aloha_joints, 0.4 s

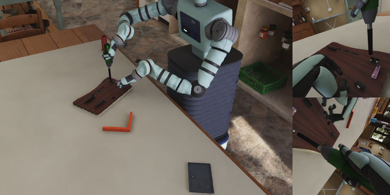R joints 63 48 -51 112 44 -80 5, 608 -134 186, 75 -44 -50, 40 90 -19, 0, tips 57 79 66, 17 29 70, 4 21 56. L joints 40 17 -36 99 39 -79 87, 535 -15 41, 1 -49 -87, -100 -4 1, 5, tips 14 -27 90, 15 -52 91, 5 -36 62. Torso joints 207. Base. Camera 1101 1280 1003, -39 -70 -59, -88 48 0
[0.705, 0.305, -0.634, 1.719, 0.685, -1.375, 1.523, 0.06, 0.014, -0.027, 0.090, 0.015, -0.052, 0.091, 0.005, -0.036, 0.062, 1.096, 0.838, -0.885, 1.952, 0.764, -1.402, 0.090, 0.00, 0.057, 0.079, 0.066, 0.017, 0.029, 0.070, 0.004, 0.021, 0.056, 0.207, 0.000, 0.000, 0.000]

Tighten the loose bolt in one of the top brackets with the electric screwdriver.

[0.705, 0.306, -0.634, 1.719, 0.685, -1.375, 1.523, 0.06, 0.014, -0.027, 0.090, 0.015, -0.052, 0.091, 0.005, -0.036, 0.062, 1.091, 0.836, -0.882, 1.964, 0.764, -1.432, 0.114, 0.00, 0.054, 0.080, 0.068, 0.017, 0.027, 0.063, 0.005, 0.025, 0.050, 0.207, 0.000, 0.000, 0.000]
